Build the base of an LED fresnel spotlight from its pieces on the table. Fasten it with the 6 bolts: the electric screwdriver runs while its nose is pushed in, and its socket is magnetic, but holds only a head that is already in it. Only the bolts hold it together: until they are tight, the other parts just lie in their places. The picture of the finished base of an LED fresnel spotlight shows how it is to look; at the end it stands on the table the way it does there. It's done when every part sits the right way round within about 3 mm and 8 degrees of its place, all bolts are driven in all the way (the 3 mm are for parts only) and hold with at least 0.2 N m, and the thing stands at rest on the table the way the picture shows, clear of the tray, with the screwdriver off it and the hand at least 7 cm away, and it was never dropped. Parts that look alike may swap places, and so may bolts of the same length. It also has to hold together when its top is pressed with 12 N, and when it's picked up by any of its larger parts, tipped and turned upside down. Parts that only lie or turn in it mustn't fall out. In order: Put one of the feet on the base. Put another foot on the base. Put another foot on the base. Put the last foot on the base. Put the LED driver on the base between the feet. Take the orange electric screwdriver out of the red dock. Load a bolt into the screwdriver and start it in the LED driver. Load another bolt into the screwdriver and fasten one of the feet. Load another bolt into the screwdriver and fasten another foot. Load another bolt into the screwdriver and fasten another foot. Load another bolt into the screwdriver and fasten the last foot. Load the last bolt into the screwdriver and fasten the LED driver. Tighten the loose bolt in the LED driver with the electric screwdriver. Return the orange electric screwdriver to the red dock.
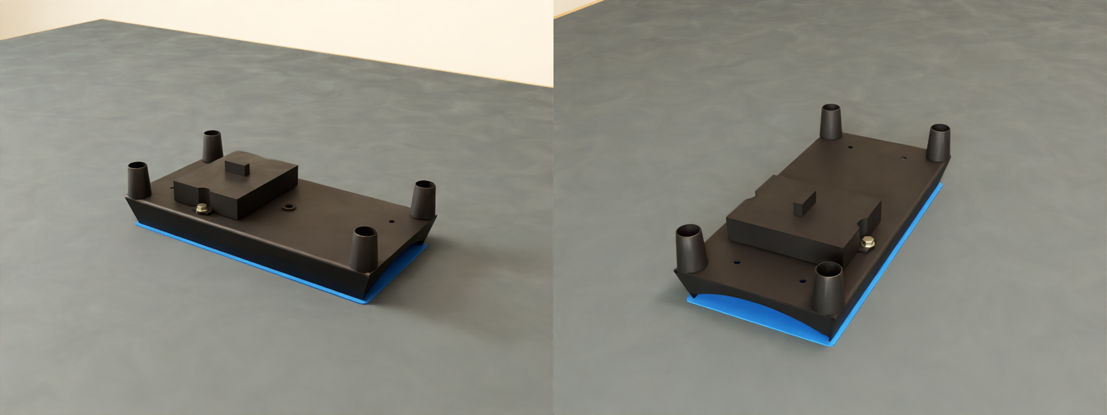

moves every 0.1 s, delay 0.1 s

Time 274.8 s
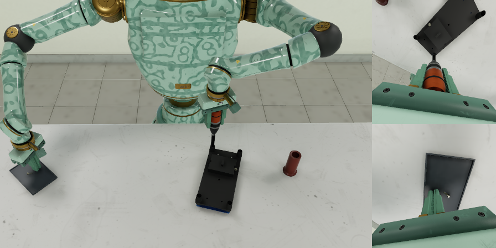C546 R372751438500600500463500407003e366661501 L524711453500600500406500466037e593630455

L500503501
L500504501
L500504500
L500505500
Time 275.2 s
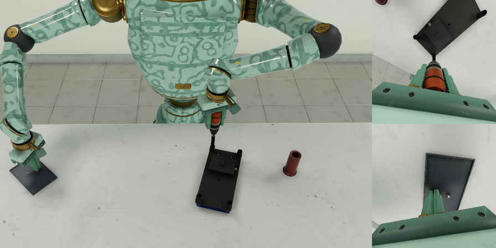C546 R372751438500600500463500407003e366661501 L524713453500600500406500466037e593631455

L500505500
L500505500
L500505500
hold
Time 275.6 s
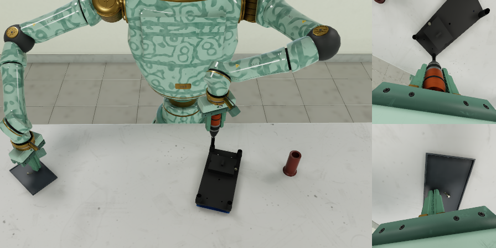C546 R372751438500600499463499407003e366661501 L524715453500600501406501466037e593633454

L500503500
L500504500
hold
L501504500
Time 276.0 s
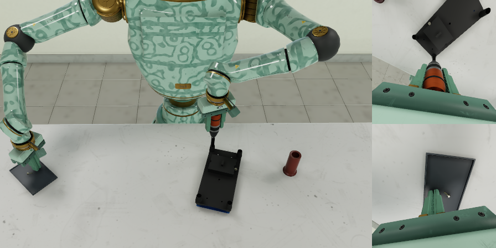C546 R372751438500600500463500407003e366661501 L524715453501600501406501466037e592633454

hold
L500504500
L500504500
hold
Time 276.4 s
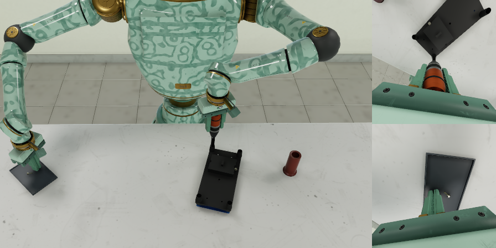C546 R372751438500600500463499407003e366661501 L524716453500600501406501466037e592633454

L500504500
L500505500
hold
hold
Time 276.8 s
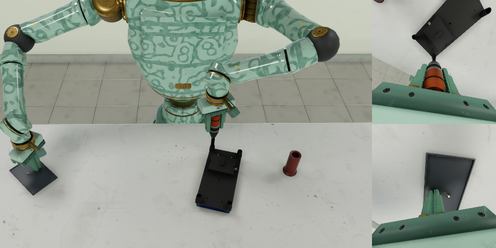C546 R372751438500600499463499407003e366661501 L524716453501600500406501466037e592633454

hold
hold
hold
L501504500
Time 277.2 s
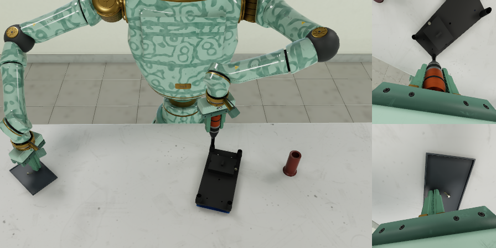C546 R372751438500600500463500407003e366661501 L524716453501600500406501466037e592634454

hold
L500504500
L500505500
hold
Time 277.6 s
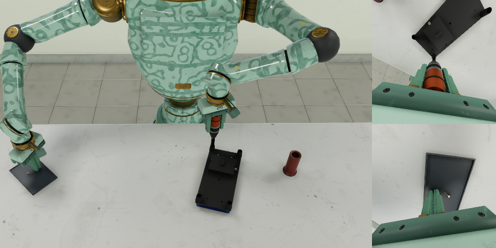C546 R372751438500600500463500407003e366661501 L524716453500600500406500466037e592634454

hold
hold
hold
hold
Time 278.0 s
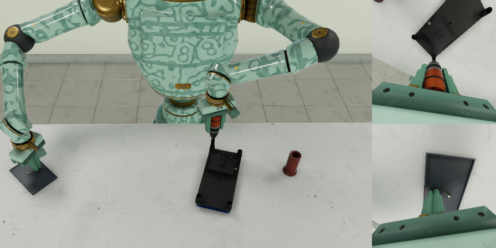C546 R372751438500600500463500407003e366661501 L524717453500600500406501466037e592634454

hold
hold
L500505500
hold
